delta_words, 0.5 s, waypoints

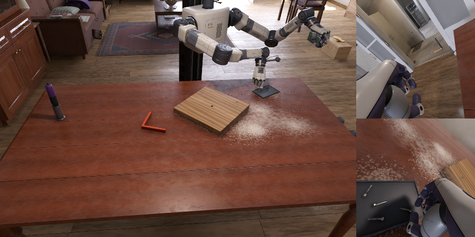R 522 836 1371, 0 100 0, -18 0 -98, 4, tips 18 33 106, 18 61 108, 7 43 73, -10 40 65, -21 39 59. L 862 590 1447, 19 93 -32, -45 37 81, 3, tips 17 -34 106, 18 -61 108, 6 -43 75, -10 -40 66, -21 -39 60. Base. Camera 856, 0 62 78, 100 0 0

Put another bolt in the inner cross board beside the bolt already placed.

R right 7 down 17 near 4 ccw 15 close 1t500500500i500500500m500500500r500500501l500500501 L right 0 tipaway 0 close 1t500500500i500500500m500500500r500500500l500500500 B500500500
